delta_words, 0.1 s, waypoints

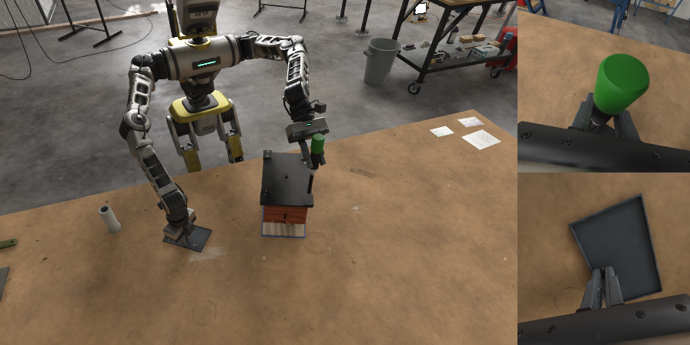R -256 942 606, 0 100 0, 44 0 90, 7. L 164 610 653, 25 61 -75, -95 0 -32, 29. Base. Camera 960, 0 71 71, 100 0 0

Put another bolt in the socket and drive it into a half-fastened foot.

R right 3 away 7 tipaway 0 close 3 L down 2 tipaway 0 close 29 B500500500
